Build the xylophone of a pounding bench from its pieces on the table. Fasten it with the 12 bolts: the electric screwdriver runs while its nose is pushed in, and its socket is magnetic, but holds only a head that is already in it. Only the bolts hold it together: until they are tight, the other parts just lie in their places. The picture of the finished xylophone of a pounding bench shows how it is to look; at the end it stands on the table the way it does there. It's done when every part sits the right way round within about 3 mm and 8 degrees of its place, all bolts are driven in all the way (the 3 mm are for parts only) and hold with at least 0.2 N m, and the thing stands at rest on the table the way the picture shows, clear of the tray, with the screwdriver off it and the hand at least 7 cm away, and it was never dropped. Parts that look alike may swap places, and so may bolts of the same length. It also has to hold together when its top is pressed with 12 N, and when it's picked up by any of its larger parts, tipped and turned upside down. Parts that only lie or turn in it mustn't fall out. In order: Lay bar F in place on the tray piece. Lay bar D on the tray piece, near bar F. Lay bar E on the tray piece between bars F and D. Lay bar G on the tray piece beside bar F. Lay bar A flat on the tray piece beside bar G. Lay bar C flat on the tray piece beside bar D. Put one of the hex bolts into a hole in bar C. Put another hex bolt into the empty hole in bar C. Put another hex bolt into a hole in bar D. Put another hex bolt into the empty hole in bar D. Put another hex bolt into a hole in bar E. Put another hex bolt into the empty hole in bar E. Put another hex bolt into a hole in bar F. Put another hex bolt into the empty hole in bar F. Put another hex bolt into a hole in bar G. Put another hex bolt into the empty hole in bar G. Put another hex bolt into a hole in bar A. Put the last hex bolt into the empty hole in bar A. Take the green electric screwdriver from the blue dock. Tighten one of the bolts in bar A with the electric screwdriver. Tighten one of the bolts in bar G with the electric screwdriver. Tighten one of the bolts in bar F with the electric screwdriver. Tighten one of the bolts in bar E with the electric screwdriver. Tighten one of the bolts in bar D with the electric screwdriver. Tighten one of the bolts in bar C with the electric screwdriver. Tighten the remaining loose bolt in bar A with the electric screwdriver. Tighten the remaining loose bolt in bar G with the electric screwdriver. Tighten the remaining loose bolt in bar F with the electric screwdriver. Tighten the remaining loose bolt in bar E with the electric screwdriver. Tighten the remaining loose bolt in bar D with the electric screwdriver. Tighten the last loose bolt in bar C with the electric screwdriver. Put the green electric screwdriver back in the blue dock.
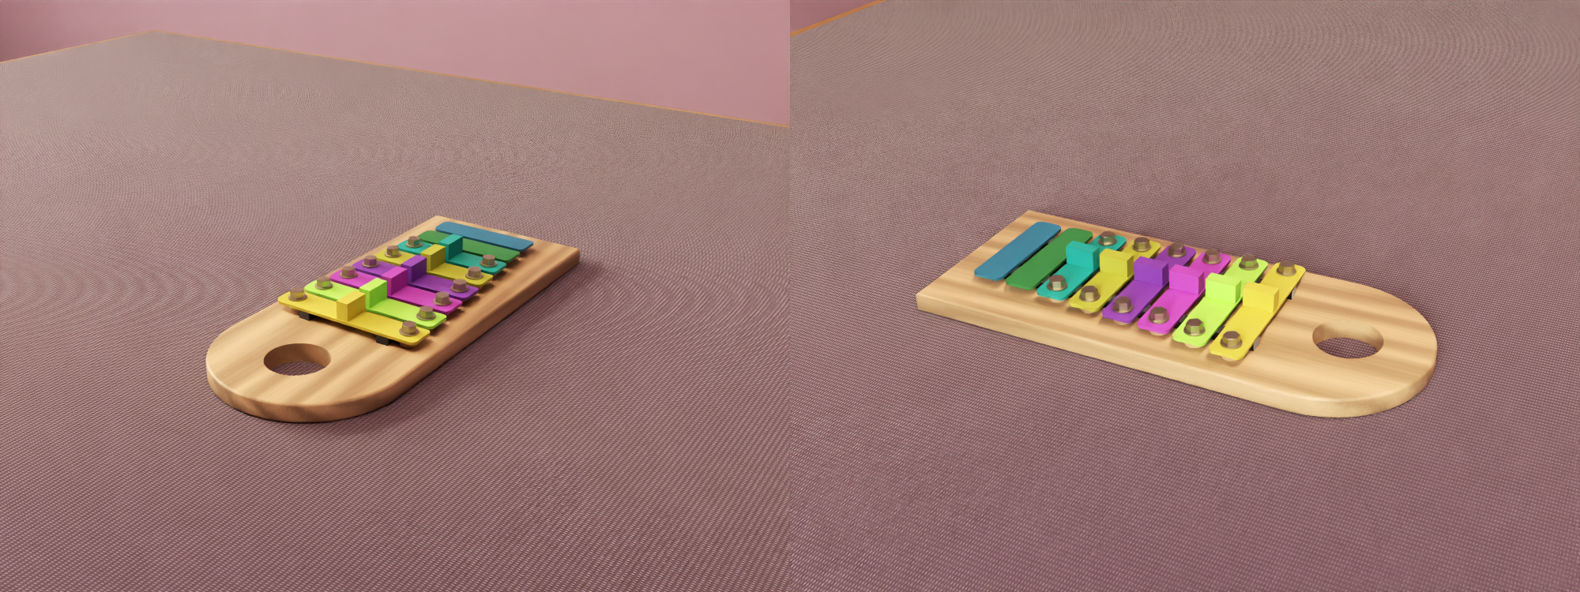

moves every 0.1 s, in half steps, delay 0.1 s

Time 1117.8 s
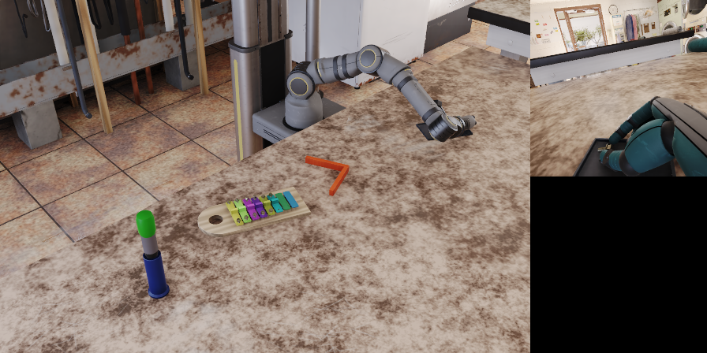C535 R646739655499554584599492507004t513527605i513551605m505537562e578692672

R501500498498500511500
R503500499500500516500
R503500499501500514500t495499499
R500500500499500509500
R499500502
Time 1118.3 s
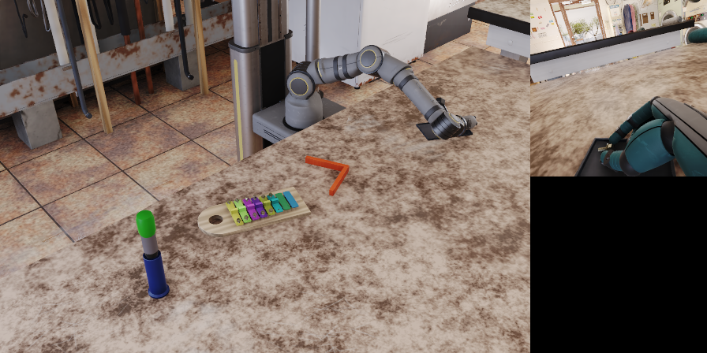C535 R646739655495554584600499507004t512527604i513551605m505537562e578692672

hold
R499502502t497499500
R496502502500504500500
R492500502500512500500t498499500
R490498501500520500500
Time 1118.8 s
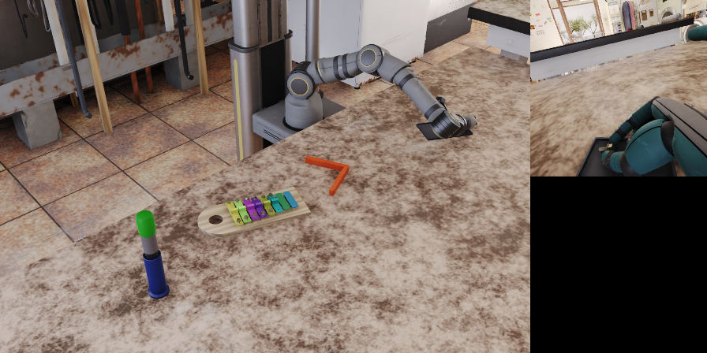C535 R646739655495555584600500506004t511528604i513551605m505537562e578692673

R490498501t498498501
hold
R498500499t499498501
R503502499t500498501
Rt500497501
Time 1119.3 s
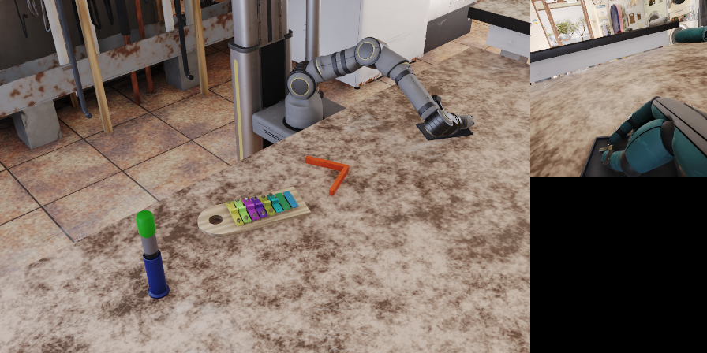C535 R645739656502555584600500497004t511527605i513551605m505537562e577687675

hold
hold
Rt499499500
hold
Rt499499499
hold
